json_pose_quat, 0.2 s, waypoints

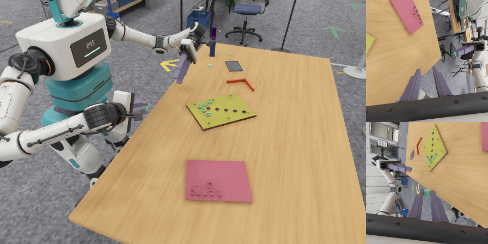R 444 -140 264, 0 87 -49, 0 -49 -87, 19. L 480 122 252, -7 -82 -56, -13 -55 82, 32. Base. Camera 824 -743 783, -27 72 -64, 94 35 0
{"right": {"position": [0.444, -0.140, 0.264], "rotation": [0.506, -0.863, -0.002, -0.002], "gripper": 0.019}, "left": {"position": [0.480, 0.122, 0.252], "rotation": [0.466, 0.882, -0.072, -0.002], "gripper": 0.032}, "base": [0.000, 0.000, 0.000]}

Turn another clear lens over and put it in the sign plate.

{"right": {"position": [0.440, -0.106, 0.290], "rotation": [0.565, -0.825, 0.000, 0.000], "gripper": 0.014}, "left": {"position": [0.466, 0.096, 0.280], "rotation": [0.540, 0.840, -0.054, -0.001]}}
